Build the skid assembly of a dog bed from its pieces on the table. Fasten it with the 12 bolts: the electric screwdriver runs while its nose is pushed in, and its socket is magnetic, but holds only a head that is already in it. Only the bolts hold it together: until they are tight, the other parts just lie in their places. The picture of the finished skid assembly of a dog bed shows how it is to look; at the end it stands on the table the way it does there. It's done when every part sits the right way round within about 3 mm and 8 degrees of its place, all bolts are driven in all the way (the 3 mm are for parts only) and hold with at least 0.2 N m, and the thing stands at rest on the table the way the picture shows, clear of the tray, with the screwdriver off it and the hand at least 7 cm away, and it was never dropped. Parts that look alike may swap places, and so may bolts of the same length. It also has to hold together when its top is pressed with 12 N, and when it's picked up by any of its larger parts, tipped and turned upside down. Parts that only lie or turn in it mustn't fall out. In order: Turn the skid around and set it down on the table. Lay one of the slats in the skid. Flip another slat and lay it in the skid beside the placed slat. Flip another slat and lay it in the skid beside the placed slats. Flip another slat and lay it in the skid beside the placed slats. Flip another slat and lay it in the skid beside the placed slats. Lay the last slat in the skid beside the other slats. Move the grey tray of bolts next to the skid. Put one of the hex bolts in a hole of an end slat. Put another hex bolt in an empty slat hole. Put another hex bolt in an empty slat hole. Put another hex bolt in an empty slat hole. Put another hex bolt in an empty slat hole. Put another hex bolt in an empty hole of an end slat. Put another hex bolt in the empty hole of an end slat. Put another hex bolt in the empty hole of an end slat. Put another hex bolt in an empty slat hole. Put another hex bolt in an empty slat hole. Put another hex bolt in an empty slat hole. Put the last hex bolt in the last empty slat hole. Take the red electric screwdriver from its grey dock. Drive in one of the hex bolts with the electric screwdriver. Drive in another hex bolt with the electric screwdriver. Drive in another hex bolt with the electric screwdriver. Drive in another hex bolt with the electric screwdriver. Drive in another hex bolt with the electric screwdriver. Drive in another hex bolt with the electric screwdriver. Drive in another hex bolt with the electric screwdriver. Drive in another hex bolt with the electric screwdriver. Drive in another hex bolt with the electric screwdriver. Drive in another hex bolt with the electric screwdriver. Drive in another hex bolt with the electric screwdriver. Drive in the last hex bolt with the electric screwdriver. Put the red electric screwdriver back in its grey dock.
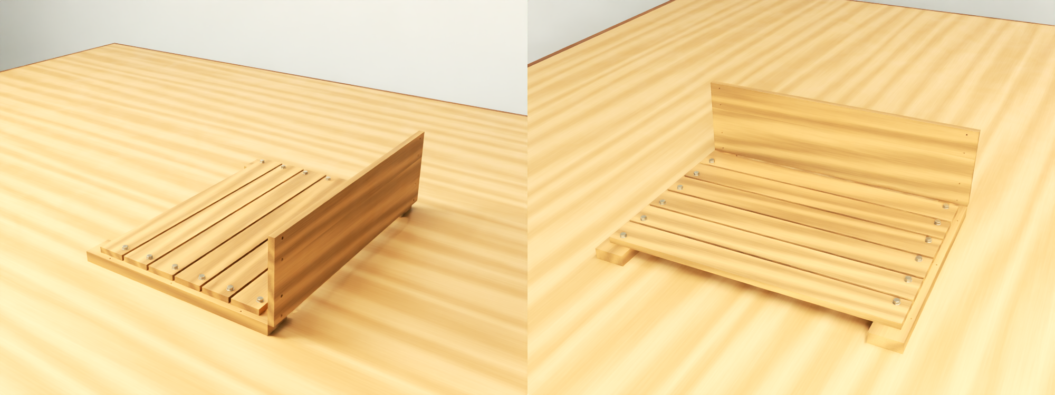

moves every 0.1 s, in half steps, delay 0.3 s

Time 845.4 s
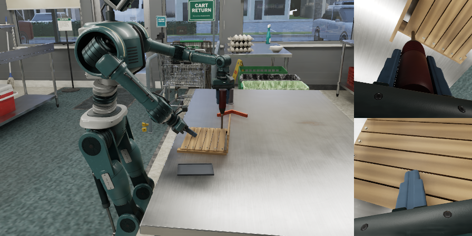C518 R517650636575564517522500402000e478591555 L552617663500600501401500490037e496557711

hold
hold
hold
hold
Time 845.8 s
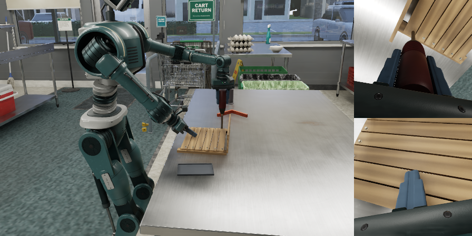C518 R517650636575564517522500402000e478591555 L552617663501600501401501490037e496557711

L500514500
hold
hold
hold
